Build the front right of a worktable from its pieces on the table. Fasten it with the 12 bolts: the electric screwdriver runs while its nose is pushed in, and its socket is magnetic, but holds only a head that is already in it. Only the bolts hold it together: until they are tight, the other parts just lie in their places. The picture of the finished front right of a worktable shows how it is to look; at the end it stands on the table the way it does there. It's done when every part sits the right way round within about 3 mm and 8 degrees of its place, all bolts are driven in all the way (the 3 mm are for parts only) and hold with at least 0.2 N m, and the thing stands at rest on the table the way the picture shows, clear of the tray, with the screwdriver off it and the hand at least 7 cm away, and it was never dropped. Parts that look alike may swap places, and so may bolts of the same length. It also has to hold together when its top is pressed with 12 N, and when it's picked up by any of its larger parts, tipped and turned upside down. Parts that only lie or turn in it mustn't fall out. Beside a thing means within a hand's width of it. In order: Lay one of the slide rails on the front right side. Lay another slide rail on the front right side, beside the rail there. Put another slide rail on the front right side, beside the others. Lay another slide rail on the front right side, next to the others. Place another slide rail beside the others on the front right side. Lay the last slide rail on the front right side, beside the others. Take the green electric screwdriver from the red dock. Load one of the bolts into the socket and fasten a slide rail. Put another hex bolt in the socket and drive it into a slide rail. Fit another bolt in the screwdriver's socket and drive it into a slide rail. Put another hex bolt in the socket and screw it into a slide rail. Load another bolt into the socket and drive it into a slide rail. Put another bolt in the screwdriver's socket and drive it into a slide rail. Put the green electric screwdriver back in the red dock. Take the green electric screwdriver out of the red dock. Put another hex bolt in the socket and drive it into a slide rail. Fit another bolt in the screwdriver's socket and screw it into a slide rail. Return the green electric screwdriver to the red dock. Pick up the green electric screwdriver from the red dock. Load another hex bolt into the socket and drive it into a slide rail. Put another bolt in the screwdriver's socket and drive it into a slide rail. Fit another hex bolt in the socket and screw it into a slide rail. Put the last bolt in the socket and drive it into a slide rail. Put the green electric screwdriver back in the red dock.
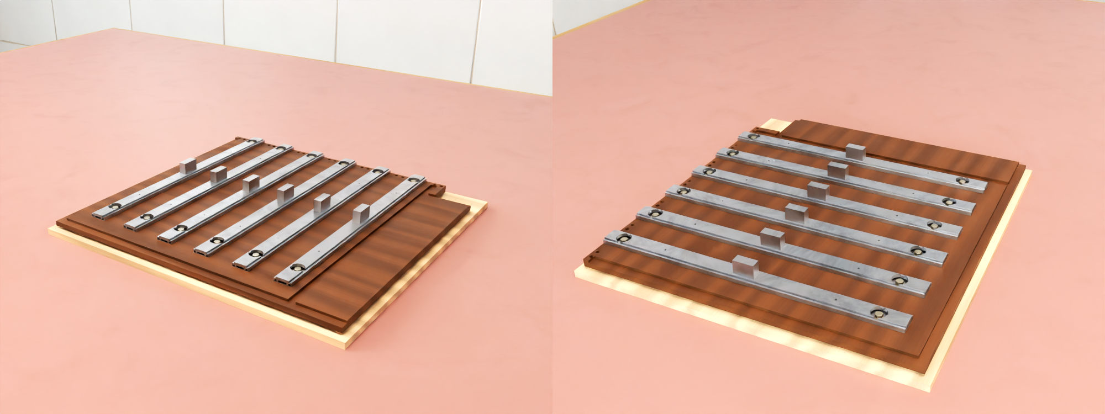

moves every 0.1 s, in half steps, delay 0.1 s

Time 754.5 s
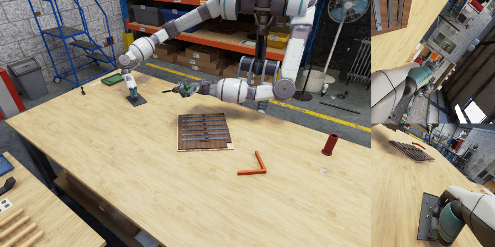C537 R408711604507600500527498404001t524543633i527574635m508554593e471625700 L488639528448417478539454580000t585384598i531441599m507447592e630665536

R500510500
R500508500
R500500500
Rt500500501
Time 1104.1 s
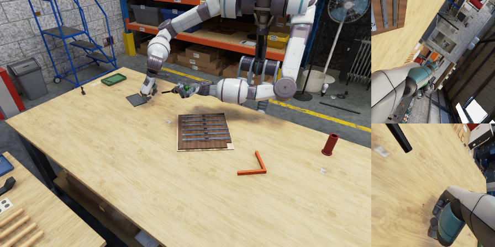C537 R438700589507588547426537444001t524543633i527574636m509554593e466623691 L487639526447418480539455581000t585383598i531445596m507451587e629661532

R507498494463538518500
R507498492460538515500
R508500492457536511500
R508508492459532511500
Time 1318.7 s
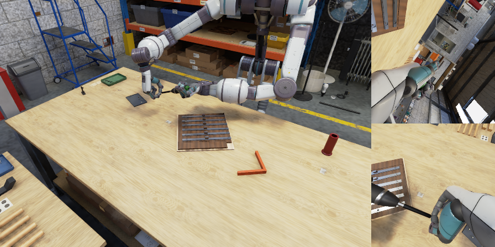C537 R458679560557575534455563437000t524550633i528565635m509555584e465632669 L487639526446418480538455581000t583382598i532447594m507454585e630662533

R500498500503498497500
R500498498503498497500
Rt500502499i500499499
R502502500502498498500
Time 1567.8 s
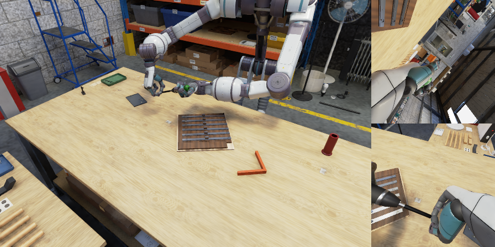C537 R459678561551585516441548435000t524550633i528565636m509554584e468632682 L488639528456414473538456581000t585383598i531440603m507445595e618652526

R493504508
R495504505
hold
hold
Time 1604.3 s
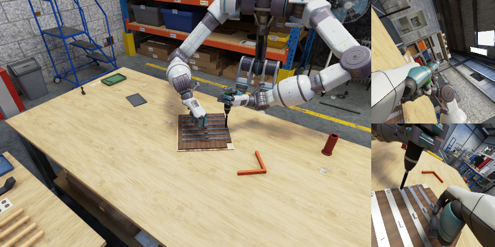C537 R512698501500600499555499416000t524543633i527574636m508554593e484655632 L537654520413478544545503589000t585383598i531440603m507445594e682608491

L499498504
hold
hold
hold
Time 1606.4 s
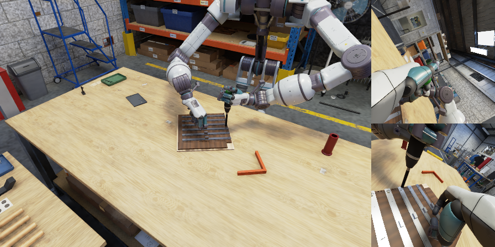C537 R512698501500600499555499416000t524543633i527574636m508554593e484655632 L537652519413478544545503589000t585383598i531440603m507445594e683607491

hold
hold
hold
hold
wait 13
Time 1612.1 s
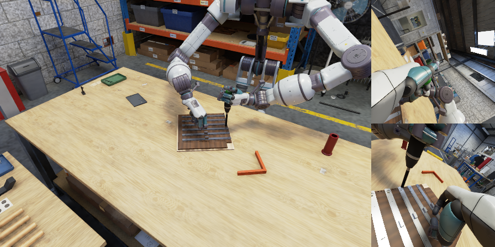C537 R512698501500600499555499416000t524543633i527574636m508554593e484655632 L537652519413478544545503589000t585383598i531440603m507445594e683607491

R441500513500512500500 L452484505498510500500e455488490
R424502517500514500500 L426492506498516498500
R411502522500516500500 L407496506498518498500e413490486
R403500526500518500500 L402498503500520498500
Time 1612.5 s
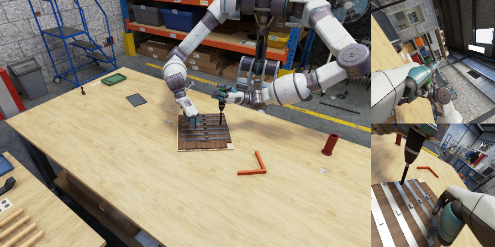C537 R501698503500600500548500412000t524543633i527574636m508554593e481653637 L528649521417477550551503586000t585383598i531440603m507445594e674605489

R403498524500518500500 L404498503500520498500e407490494
R402496522500518500500 L408498502497518497500
R403498524500518502500 L409502504497518497500e402488503
R401500526500518502500 L409502504498518498500
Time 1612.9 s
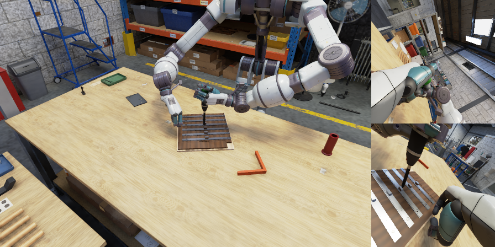C537 R480698508501600500536499407000t524543633i527574636m508554593e477649643 L508649522425477562563504577000t585383598i531440603m507445594e654604488

R411500526500516500500 L411498505498516498500e404488511
R423500523500514500500 L426502506498514498500i500501497
R444500514498512502500 L453510502498508498500
R463498508498508502500 L481518498
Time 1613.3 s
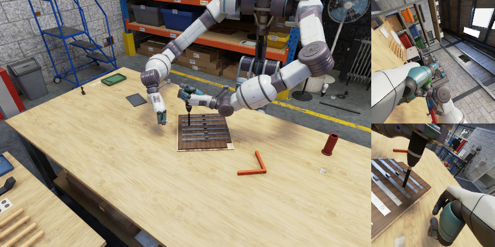C537 R460698514501600500524500403000t524543633i527574636m508554593e473646648 L490649524435477572573504568000t585383598i531440603m507445594e634602490

R484498503 L498512498
Lm500500496
hold
hold
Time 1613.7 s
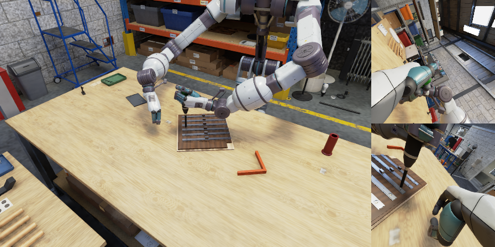C537 R455698514500600499521499402000t524543633i527574636m508554593e473645649 L487652523435477573574504567000t585383598i531440603m507446594e631603491

hold
hold
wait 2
L500498500
hold
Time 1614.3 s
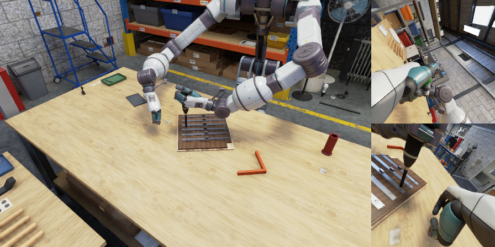C537 R455698515500600499521499402000t524543633i527574636m508554593e473645649 L487652523435477572574504568000t585383598i531441603m507446594e631603491

hold
hold
hold
hold
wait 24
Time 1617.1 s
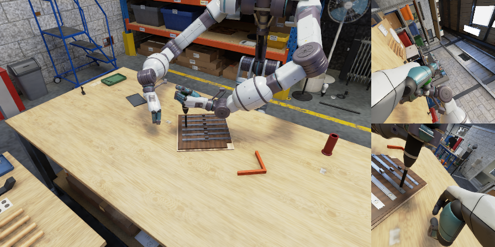C537 R455698515500600499521499402000t524543633i527574636m508554593e473645649 L487652523435477572574504568000t585383598i531441603m507446594e631603491

hold
hold
hold
hold
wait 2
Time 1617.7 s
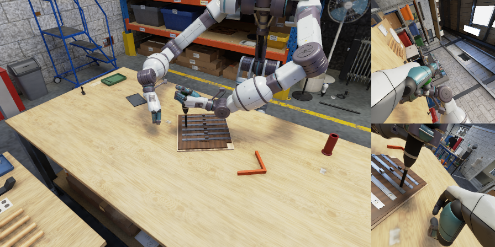C537 R455698515500600499521499402000t524543633i527574636m508554593e473645649 L487652523435477572574504568000t585383598i531441603m507446594e631603491

hold
hold
hold
hold
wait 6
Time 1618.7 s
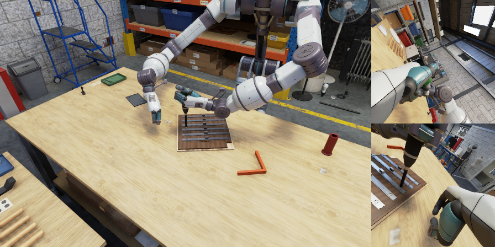C537 R455698515500600499521499402000t524543633i527574636m508554593e473645649 L487652523435477572574504568000t585383598i531441603m507446594e631603491

hold
hold
hold
hold
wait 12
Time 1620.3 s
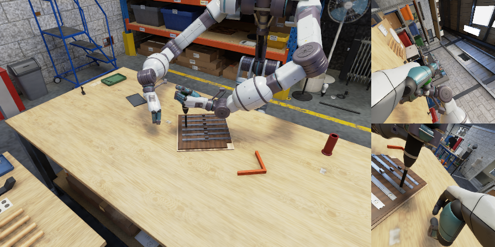C537 R455698515500600499521499402000t524543633i527574636m508554593e473645649 L487652523435477572574504568000t585383598i531441603m507446594e631603491

hold
hold
hold
hold
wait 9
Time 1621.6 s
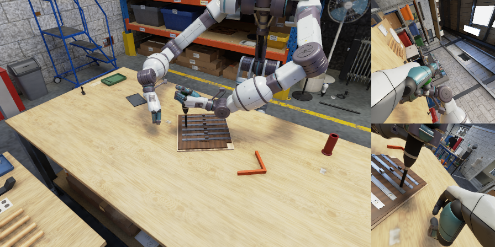C537 R455698515500600499521499402000t524543633i527574636m508554593e473645649 L487652523435477572574504568000t585383598i531441603m507446594e631603491

hold
hold
hold
hold
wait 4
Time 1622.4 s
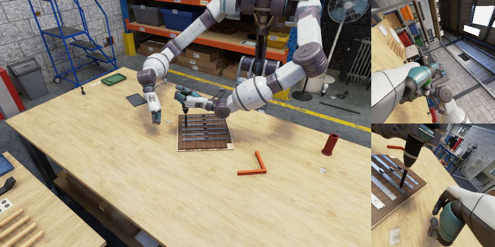C537 R455698515500600499521499402000t524543633i527574636m508554593e473645649 L487652523435477572574504568000t585383598i531441603m507446594e631603491

hold
hold
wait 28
L500502500
L500506500
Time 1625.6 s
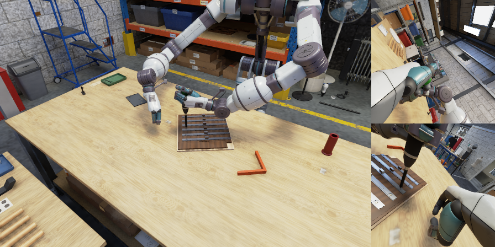C537 R455698515500600499521499402000t524543633i527574636m508554593e473645649 L487652523435477572574504568000t585383598i531441603m507446594e631603491

L500506500
L500504502498502498500
L500504502
L502504500498504498500
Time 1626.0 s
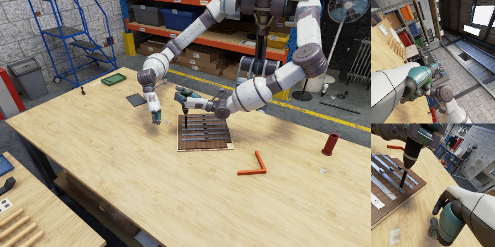C537 R455698515500600499521499402000t524543633i527574636m508554593e473645649 L487653523435478573574504567000t585383598i531441603m507446594e630604492

L502504502500506500500
L502500502
L502502502498504498500
L502502500498504498500
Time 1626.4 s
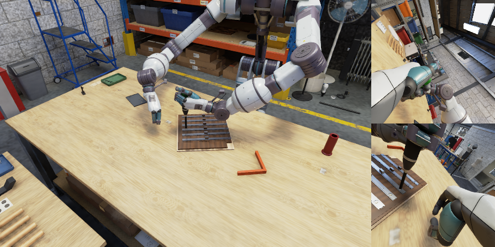C537 R455698515500600499521499402000t524543633i527574636m508554593e473645649 L487654524437477575576504565000t585383598i531441603m507446594e629604492

L502500500498506498500
L502504502
L502502502498504500500
L502502502500506500500
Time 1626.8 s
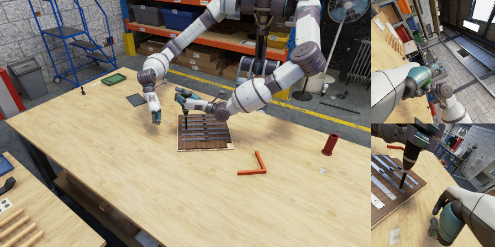C537 R455698515500600499521499402000t524543633i527574636m508554593e473645649 L488655524440478577578504562000t585383598i531441603m507446594e628603492

L502502500500506498500
L500502500500504500500
L502502500500504500500
L502502498500504500500
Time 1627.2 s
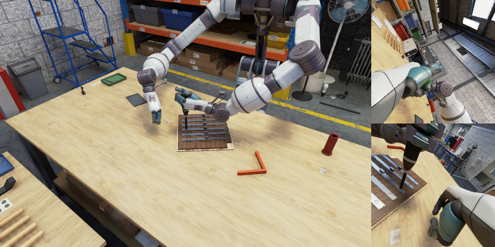C537 R455698515500600499521499402000t524543633i527574636m508554593e473645649 L489655524443478579580504559000t585383598i531441603m507446594e627602492

hold
L500502498500502500500
L501502496
hold
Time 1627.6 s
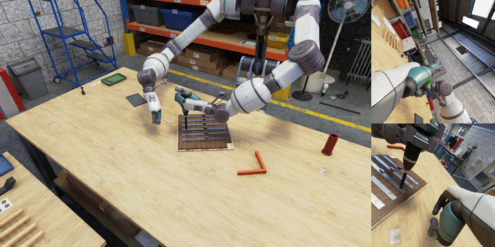C537 R455698515500600499521499402000t524543633i527574636m508554593e473645649 L489655524444478580582504558000t585383598i531441603m507446594e626601492

hold
L500502500
Le494500501
hold
L500502498
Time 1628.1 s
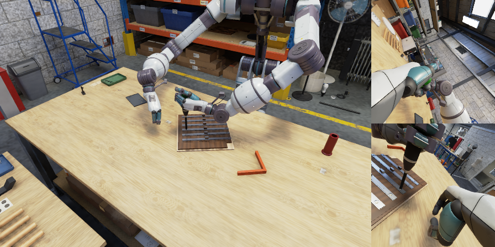C537 R455698515500600499521499402000t524543633i527574636m508554593e473645649 L489655524445478580582504557000t585383598i531441603m507446594e625601492

hold
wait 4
L500498498
L500494498
L500490498
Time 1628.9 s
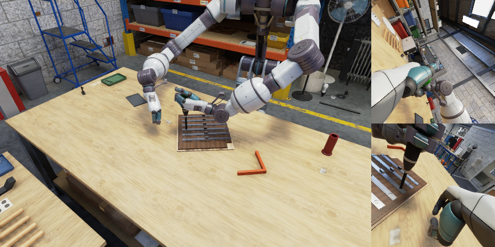C537 R455698515500600499521499402000t524543633i527574636m508554593e473645649 L489655524445479580582504557000t585383598i531441603m507446594e625600492

L500484498
L500484498
L500488500
hold
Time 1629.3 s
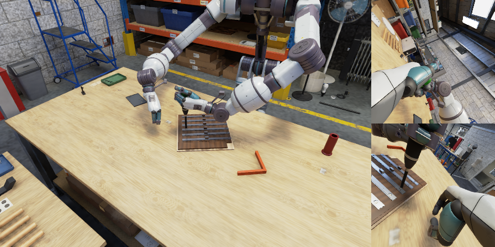C537 R455698514500600499521499402000t524543633i527574636m508554593e473645649 L489653523445478580582504558000t585383598i531441603m507446594e626599492

hold
L500498500
hold
hold
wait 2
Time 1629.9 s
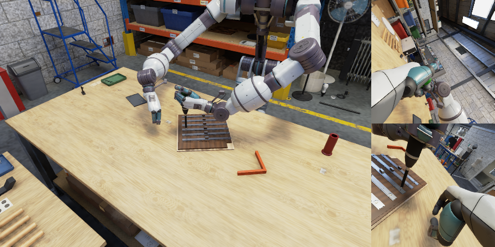C537 R455698515500600499521499402000t524543633i527574636m508554593e473645649 L489652523445478580582504558000t585383598i531441603m507446594e626599491

hold
hold
hold
hold
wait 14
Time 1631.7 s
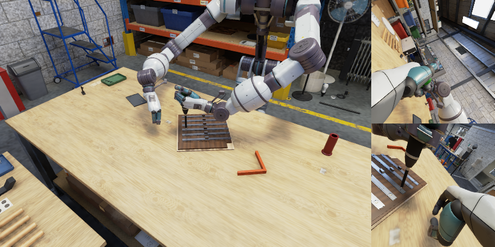C537 R455698515500600499521499402000t524543633i527574636m508554593e473645649 L489652523445478580582504557000t585383598i531441603m507446594e626599491

hold
hold
hold
hold
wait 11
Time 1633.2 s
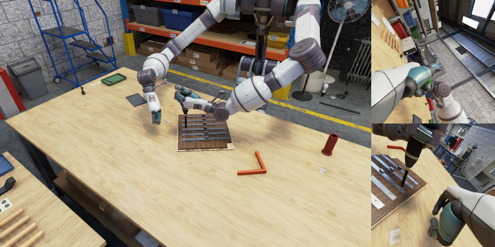C537 R455698515500600499521499402000t524543633i527574636m508554593e473645649 L489652523445478580582504558000t585383598i531441603m507446594e626599491

hold
hold
hold
hold
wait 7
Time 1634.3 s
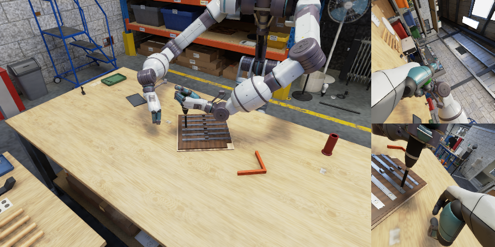C537 R455698515500600499521499402000t524543633i527574636m508554593e473645649 L489652523445478580582504557000t585383598i531441603m507446594e626599491

hold
hold
hold
hold
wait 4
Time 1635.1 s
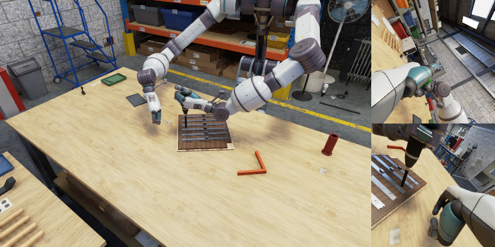C537 R455698515500600499521499402000t524543633i527574636m508554593e473645649 L489652523445478580582504557000t585383598i531441603m507446594e626599491

hold
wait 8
L500500502
L501502504
L501504504
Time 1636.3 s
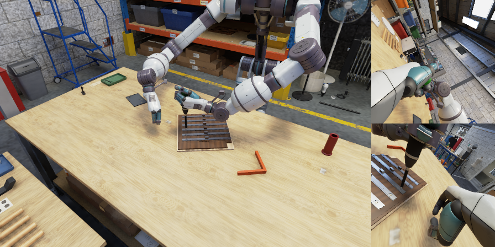C537 R455698515500600499521499402000t524543633i527574636m508554593e473645649 L489652524445478580582504558000t585383598i531441603m507446594e626599491

L500504502
L498504500498498500500
L496504499498496500500
L498504500500494498500
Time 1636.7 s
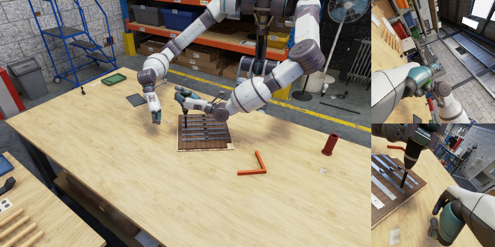C537 R455698515500600499521499402000t524543633i527574636m508554593e473645649 L488653524444478580581505558000t585383598i531441603m507446594e626600492

L500502500
L500502502498496500500
L498500500498494500500
L498502500
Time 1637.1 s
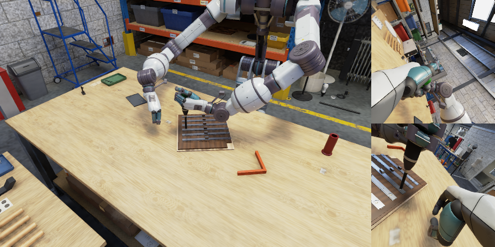C537 R455698514500600499521499402000t524543633i527574636m508554593e473645649 L488654524441477578579504561000t585383598i531441603m507446594e627602492

L498500498498496498500
L498502500498494498500
L500502500e502504500
L500502498500496500500
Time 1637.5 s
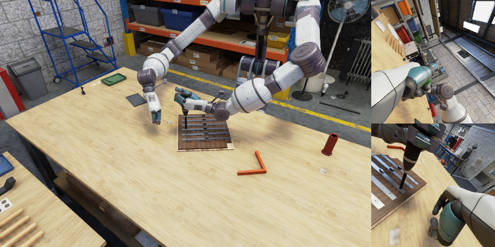C537 R455698515500600499521499402000t524543633i527574636m508554593e473645649 L487655524438478575577504564000t585383598i531441603m507446594e628603492

L498500498498494500500
L498502500498494498500
L500500498
L499498496498498500500
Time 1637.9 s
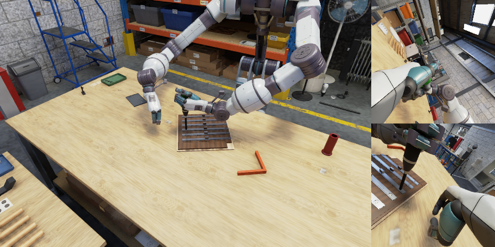C537 R455698515500600499521499402000t524543633i527574636m508554593e473645649 L487656523436478573575504567000t585383598i531441603m507446594e629605492

L497498497
L498498498
hold
L500500502
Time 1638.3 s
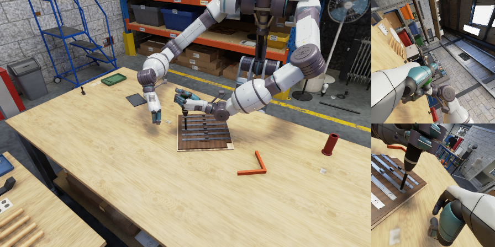C537 R455698515500600499521499402000t524543633i527574636m508554593e473645649 L487655523435478573574504567000t585383598i531441603m507446594e629605493

hold
L500498502
hold
L500498502
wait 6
L500500500
L500502500
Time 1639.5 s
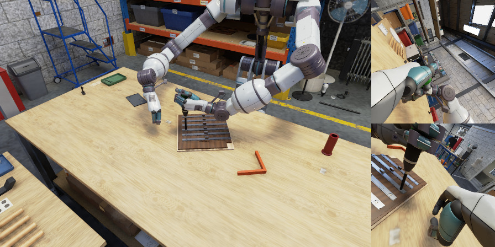C537 R455698515500600499521499402000t524543633i527574636m508554593e473645649 L487656523435478573574505567000t585383598i531441603m507446594e629606493

L500504502
hold
hold
hold
hold
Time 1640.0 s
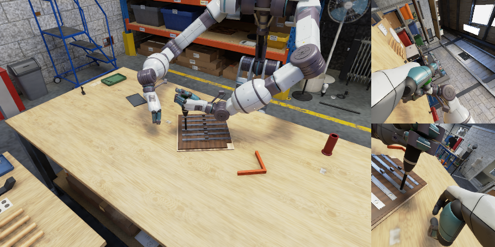C537 R455698515500600499521499402000t524543633i527574636m508554593e473645649 L487656523435478573574505567000t585383598i531441603m507446594e629606493

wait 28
L500504500
L500506502
L501508504
L500506502502500500500
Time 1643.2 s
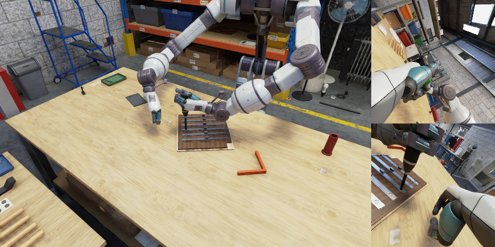C537 R455698515500600499521499402000t524543633i527574636m508554593e473645649 L487656524435479573574505567000t585383598i531441603m507446594e629606493

hold
hold
hold
hold
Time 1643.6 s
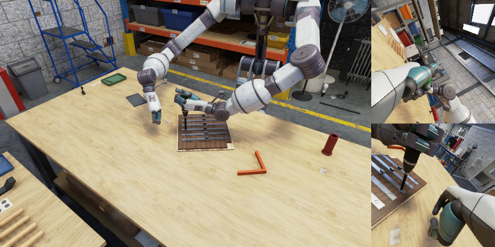C537 R455698515500600499521499402000t524543633i527574636m508554593e473645649 L487657524435479573574505567000t585383598i531441603m507446594e629606493

L502504500
hold
L500506500
hold
